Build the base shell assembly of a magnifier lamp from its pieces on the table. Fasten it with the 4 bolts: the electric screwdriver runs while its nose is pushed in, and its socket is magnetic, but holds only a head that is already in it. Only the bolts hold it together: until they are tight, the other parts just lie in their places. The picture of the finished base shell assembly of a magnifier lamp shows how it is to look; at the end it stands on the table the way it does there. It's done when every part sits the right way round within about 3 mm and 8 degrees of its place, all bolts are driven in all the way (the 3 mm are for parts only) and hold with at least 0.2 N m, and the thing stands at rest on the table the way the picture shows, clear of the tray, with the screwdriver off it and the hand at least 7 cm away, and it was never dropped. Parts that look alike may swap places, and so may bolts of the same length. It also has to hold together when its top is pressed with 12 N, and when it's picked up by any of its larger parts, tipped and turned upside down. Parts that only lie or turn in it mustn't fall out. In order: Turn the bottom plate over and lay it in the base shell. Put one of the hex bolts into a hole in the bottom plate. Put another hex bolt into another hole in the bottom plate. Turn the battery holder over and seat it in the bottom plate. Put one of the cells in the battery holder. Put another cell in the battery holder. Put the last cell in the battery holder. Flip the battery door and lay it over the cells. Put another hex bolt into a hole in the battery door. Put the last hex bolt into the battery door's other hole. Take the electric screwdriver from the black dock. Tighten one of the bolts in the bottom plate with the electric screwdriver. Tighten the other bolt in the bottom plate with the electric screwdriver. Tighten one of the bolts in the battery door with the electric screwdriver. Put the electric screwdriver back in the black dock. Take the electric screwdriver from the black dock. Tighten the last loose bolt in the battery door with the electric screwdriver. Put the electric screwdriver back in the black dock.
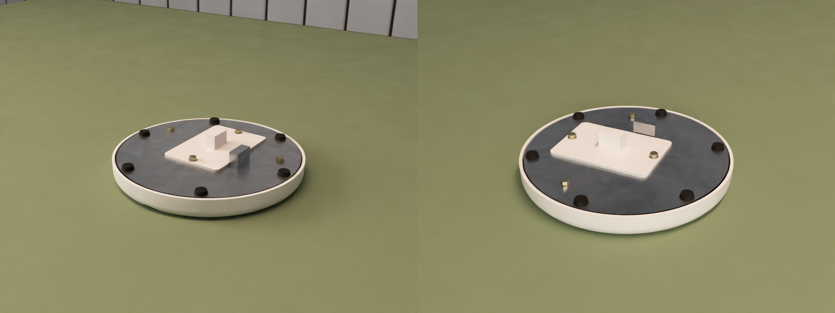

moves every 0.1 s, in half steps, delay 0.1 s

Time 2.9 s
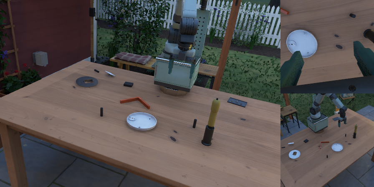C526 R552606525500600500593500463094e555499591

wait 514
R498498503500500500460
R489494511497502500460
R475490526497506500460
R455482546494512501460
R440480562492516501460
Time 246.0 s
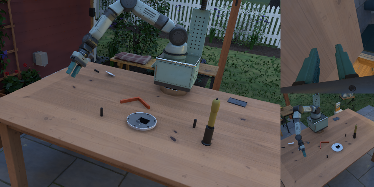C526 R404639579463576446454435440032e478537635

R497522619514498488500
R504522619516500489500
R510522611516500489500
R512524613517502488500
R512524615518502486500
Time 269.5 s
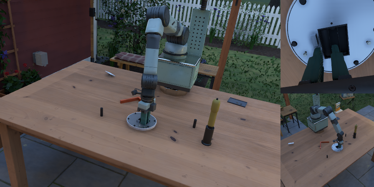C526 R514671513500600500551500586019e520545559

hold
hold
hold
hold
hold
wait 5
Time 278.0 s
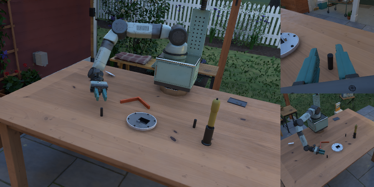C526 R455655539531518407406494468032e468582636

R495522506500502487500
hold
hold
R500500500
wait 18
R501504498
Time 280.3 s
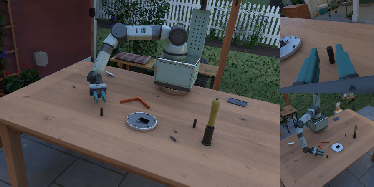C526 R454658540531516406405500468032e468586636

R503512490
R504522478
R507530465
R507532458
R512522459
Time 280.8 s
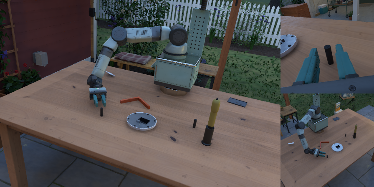C526 R455664533531516406405500468032e469592630

R509510469
R505502484500502500500
hold
R500500500
hold
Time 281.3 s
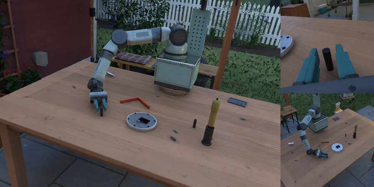C526 R457665529531516406405500469032e469593627

R500500500500500500492
hold
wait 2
R500500500500500500492
hold
R500500500500500500493
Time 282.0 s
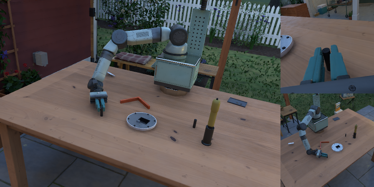C526 R457665529531516406405500469016e469594627

hold
hold
R500500500500500500495
R500500500500500500495
hold
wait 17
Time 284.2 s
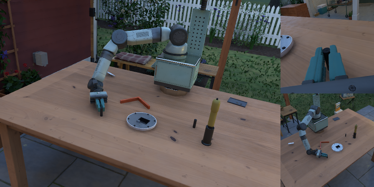C526 R457665529531516406405500469013e469594627

hold
hold
hold
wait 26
R500498500
R500486500
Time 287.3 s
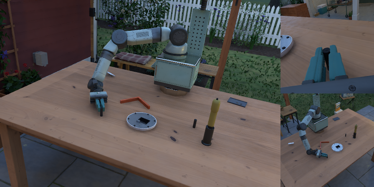C526 R457665529531516406405500469013e469593627

R503470500
R512456497505498506500
R528450494515498514500
R553452483531494529500
R578464477542490540500e510362480
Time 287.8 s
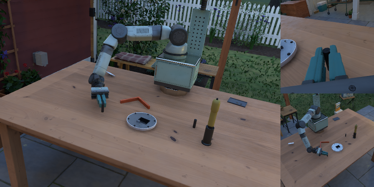C526 R459657529530522407405497468013e468582629

R595476475550486546500
R596490480553482546500
R600500476554478544500
R596508478554478542500
R582512482547480534500e614398343
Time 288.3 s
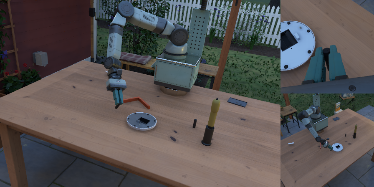C526 R485652522522573435418478447013e481542606

R568510487542480527500e630420351
R563512490540480523500
R564516489539480522500e653466368
R563520488538480519500e650490384
R563526488540480521500e649512395
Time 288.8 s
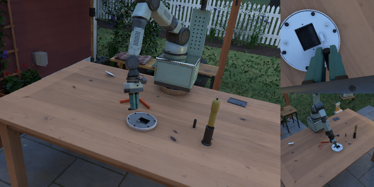C526 R504656519511594469435483426013e517529571

R564536486541480519500
R560546488539480518500
R538544494527486511500
R517534498512494504500
R503520500
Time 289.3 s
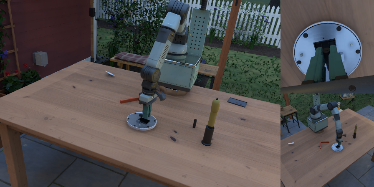C526 R516665516500600499448499414013e543539554

R503506500500500500500
hold
hold
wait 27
R500502500
R500506500
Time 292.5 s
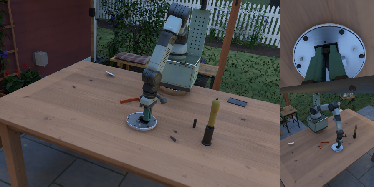C526 R517666516500600500448500414013e543540553

R500510500502498501500
R502510501
R502510501500500500500
R502510501
R499508502
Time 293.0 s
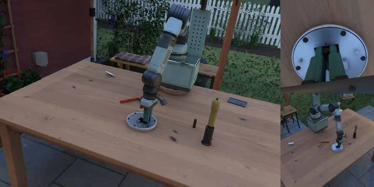C526 R517669516500600500449500414013e544542552

R498504503
R498504503
R499506502
R499508502
R499508502
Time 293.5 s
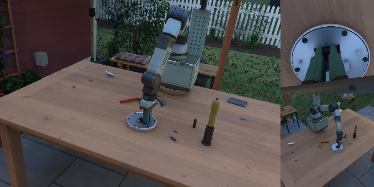C526 R517670517500600500449500414013e543543552

hold
R500496500
hold
R500502500
hold
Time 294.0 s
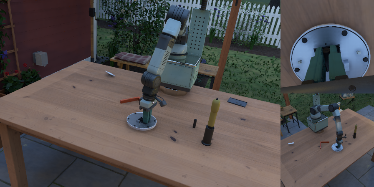C526 R517670517500600500449500414013e543543552

hold
R500496500
hold
R500502500
R500504500500500500515
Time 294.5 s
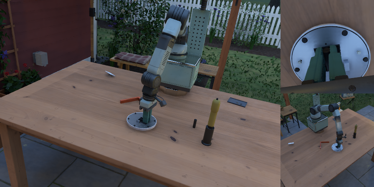C526 R517670517500600500449500414013e543543552

R500502500500500500506
hold
hold
hold
hold
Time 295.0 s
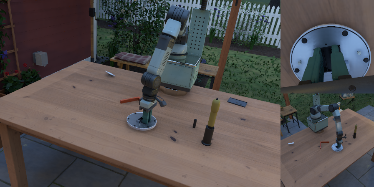C526 R517671517500600500449500414019e543543552

hold
hold
hold
hold
hold
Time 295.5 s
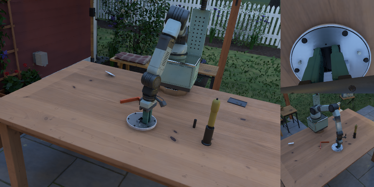C526 R517671517500600500449500414019e543543552

hold
hold
hold
hold
hold
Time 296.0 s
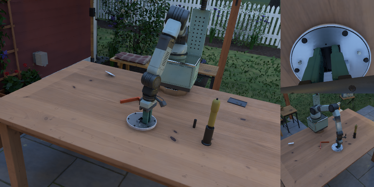C526 R517671517500600500449500414019e543543552

hold
hold
hold
hold
hold
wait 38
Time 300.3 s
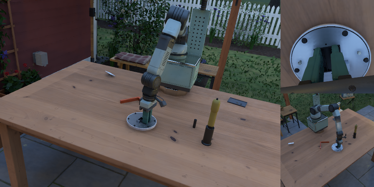C526 R517671517500600500449500414019e543543552

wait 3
R500496500
R500484500
R503468500500494503513
R514458501500474510500
R526456502499454517500
R532460502503440522500
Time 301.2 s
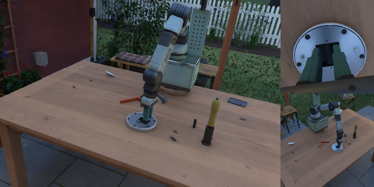C526 R518665517497600500456498410031e546538554

R536464500506434525500
R538470499508432526500
R543474500511432529500
R543478503515432529500
R543482503518432529500
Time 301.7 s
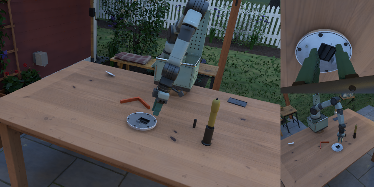C526 R529656517473596496520502402032e572531558

R543486500521434529500
R546488500524436528500
R549488502527436531500
R548490504531438532500
R548494504533440533500
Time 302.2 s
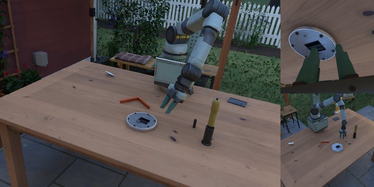C526 R539652517454588493564528428032e592534562

R549494502534442531500
R552494502537444531500
R550494501541446532500
R550496501543450533500
R548496499546452533500
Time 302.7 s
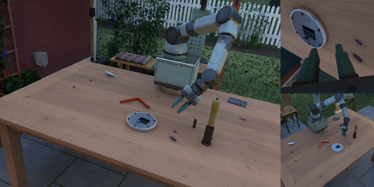C526 R552650518434575491575564483032e612542569

R550496501546454533500
R552498502550456533500
R550498503553458533500
R550498503554460534500
R549500502554464534500
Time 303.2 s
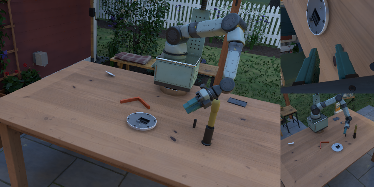C526 R567649518417555489544576547032e622552573

R550500501557466534500
R549502502560470534500
R549504502560472534500
R549508502562476535500
R549514502562478535500
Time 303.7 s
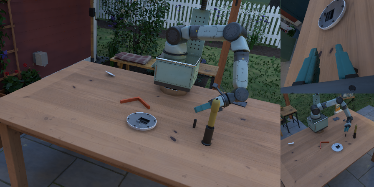C526 R580649519407534487504546589032e626564572

R546522503560482534500
R540528503554486532500
R529532502537492521500
R513530500518496509500
R503520500
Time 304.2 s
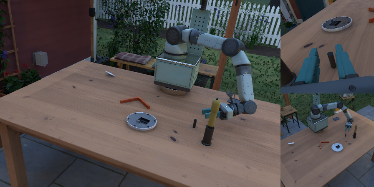C526 R590656519402516487487502599032e627582571

hold
hold
hold
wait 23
R497504500
R488514499
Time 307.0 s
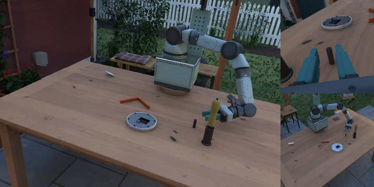C526 R590658519402516486486500599032e627583571

R475526496
R461534495
R455532496
R461520498
R472510496
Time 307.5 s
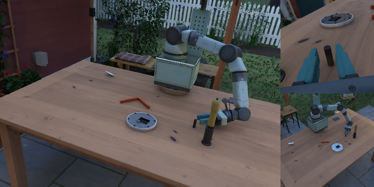C526 R583664518402516486486500599032e624587569

hold
R496500499
hold
R500500500500500500492
hold
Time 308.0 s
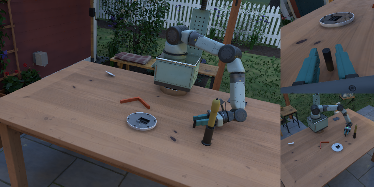C526 R579665518402516486486500599032e623587568

hold
R500500500500500500492
hold
R500500500500500500493
hold
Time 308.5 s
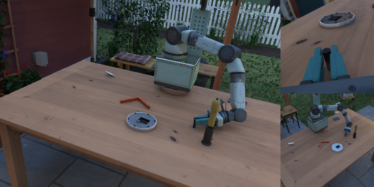C526 R579665518402516486486500599014e623587568

hold
hold
R500500500500500500494
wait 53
R500496500
R500484500
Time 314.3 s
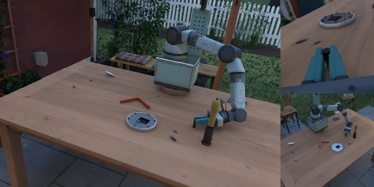C526 R579665518402516486486500599013e623587568

R497468500
R487452500498500493500
R470448502495502481500
R442452503488504463500
R418464505485508451500
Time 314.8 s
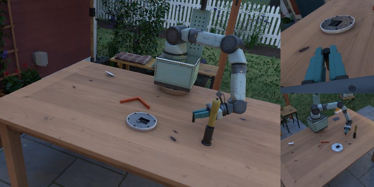C526 R573654518405528486487507599013e621567567

R407478506486512443500
R404490510485514441500
R407498509485516441500
R407502509488518440500
R411506507491520443500
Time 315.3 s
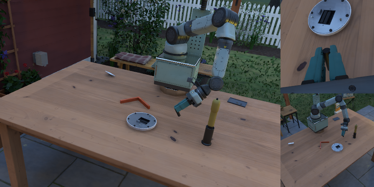C526 R548652521430571490508521597013e598537563

R408510508493520444500
R410512509494522445500
R411514510496522446500e316464497
R417518509498522448500e310484507
R421524507499522452500e306504519
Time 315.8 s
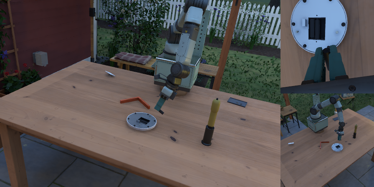C526 R525655523471596497537514592013e554526560

R431532505501520456500
R437544507503520460500
R455546506502514471500
R478540503501506486500
R494524501
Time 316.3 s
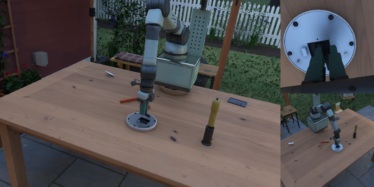C526 R511665524500600500551500586013e517536566

R499510502
R499502502
hold
hold
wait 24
R500504497498500499500
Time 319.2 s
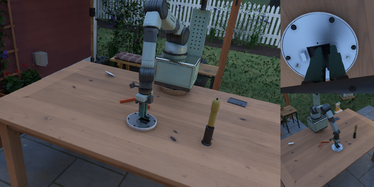C526 R511667525500600500551500586013e517537565

R500508497
R498512499
R498512499
R500510500
R500506500
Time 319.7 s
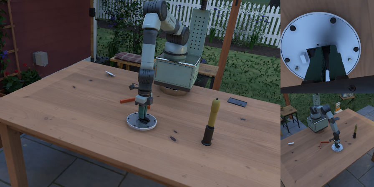C526 R511669524500600500551500586013e516539564

R502504501
R503504500
R503504500
R501506498
R501508498
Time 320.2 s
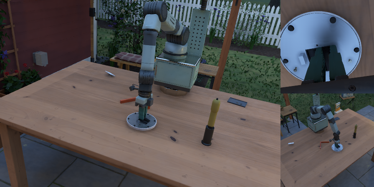C526 R511670524500600500551500586013e517540564

hold
R500504500
hold
R500500500
hold
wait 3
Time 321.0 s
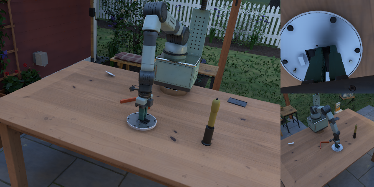C526 R511671524500600500551500586013e517541563

hold
hold
hold
R500500500500500500515
R500500500500500500506
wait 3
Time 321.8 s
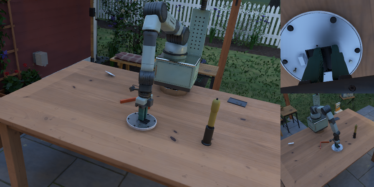C526 R511671524500600500551500586019e517541563

hold
hold
hold
hold
hold
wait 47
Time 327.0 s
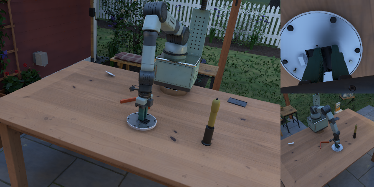C526 R511671524500600500551500586019e517541563

R500490500
R500476500500500500540
R494458511501506498540
R486442527504514495540
R478436549506524495540
R469434570509532492540
